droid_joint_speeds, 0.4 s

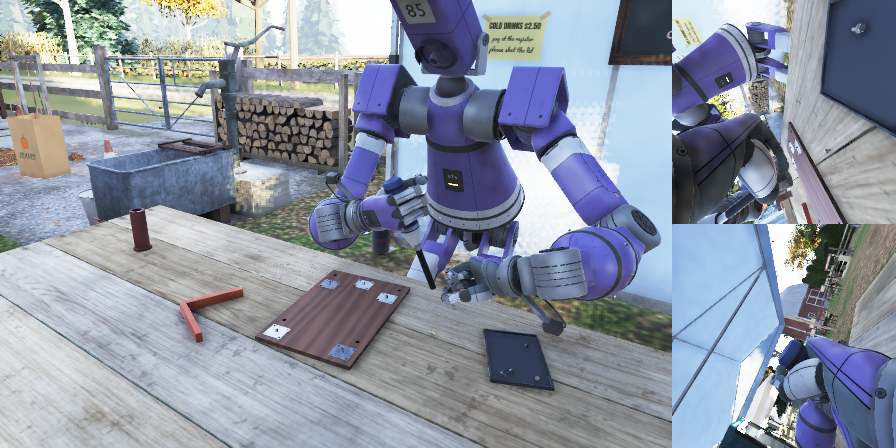R joints 62 5 -31 89 122 -49 22, 477 132 287, -55 72 42, 82 57 8, 0, tips 35 64 103, 20 38 68, 5 37 67, -10 34 62. L joints 62 45 -27 87 117 -93 -160, 473 156 79, 38 -80 -46, 92 38 9, 0, tips 18 -42 107, 19 -51 108, 7 -44 67, -10 -42 60. Torso joints 354. Base. Camera 1186 430 498, -77 -54 -35, -58 82 0

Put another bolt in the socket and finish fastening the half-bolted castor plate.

[0.00, 0.00, 0.00, 0.00, 0.00, 0.00, 0.00, 1.00, 0.000, 0.000, 0.000, 0.001, 0.002, 0.000, 0.000, 0.000, 0.001, 0.000, 0.000, 0.000, -0.02, 0.02, 0.01, 0.01, 0.01, 0.00, -0.01, 1.00, 0.000, 0.000, 0.000, 0.000, 0.000, 0.000, -0.002, 0.000, 0.002, 0.000, 0.000, 0.000, 0.000, 0.000, 0.000, 0.000]
